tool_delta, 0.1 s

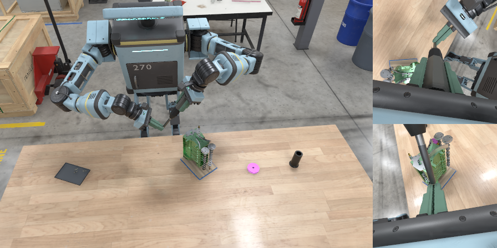R -122 931 875, 78 62 -7, -9 1 -100, 2. L -28 786 866, -49 87 5, -36 -25 90, 31. Base. Camera 1191, 0 72 69, 100 0 0

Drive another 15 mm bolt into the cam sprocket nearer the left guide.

R506499499500501500498 L500501502500500500469 B500500500
